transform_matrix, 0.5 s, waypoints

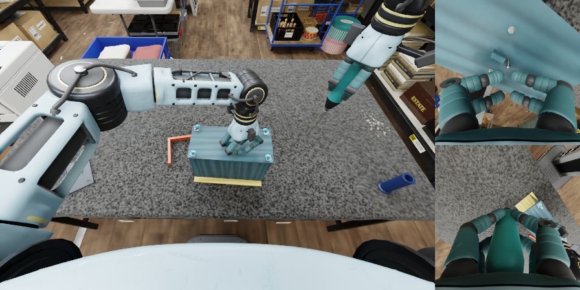R 452 -293 1160, 1 0 -100, -71 71 -1, 7, tips 21 -11 128, 19 12 129, -19 7 128, -19 -10 128. L 405 -74 950, -17 0 -98, 41 -91 -7, 8, tips 19 12 109, 19 -12 109, -19 -12 109, -19 12 109. Base. Head 0 58. Camera 123 -1 1440, 53 0 -85, 0 -100 0
right matrix: -0.709 -0.705 0.011 0.452 -0.705 0.709 -0.002 -0.293 -0.007 -0.009 -1.000 1.160; gripper: 0.007; thumb: 0.021 -0.011 0.128; index: 0.019 0.012 0.129; middle: -0.019 0.007 0.128; ring: -0.019 -0.010 0.128
left matrix: 0.897 0.407 -0.173 0.405 0.413 -0.911 -0.004 -0.074 -0.160 -0.068 -0.985 0.950; gripper: 0.008; thumb: 0.019 0.012 0.109; index: 0.019 -0.012 0.109; middle: -0.019 -0.012 0.109; ring: -0.019 0.012 0.109
base: 0.000 0.000 0.000
head: 0.001 1.013

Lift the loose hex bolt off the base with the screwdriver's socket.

right matrix: -0.709 -0.705 0.011 0.452 -0.705 0.709 -0.001 -0.293 -0.007 -0.009 -1.000 1.161; gripper: 0.000; thumb: 0.018 0.008 0.118; index: 0.019 -0.020 0.107; middle: -0.019 -0.020 0.108; ring: -0.019 0.018 0.109
left matrix: 0.909 0.323 -0.265 0.407 0.386 -0.891 0.239 -0.071 -0.159 -0.320 -0.934 0.945; thumb: 0.019 0.013 0.110
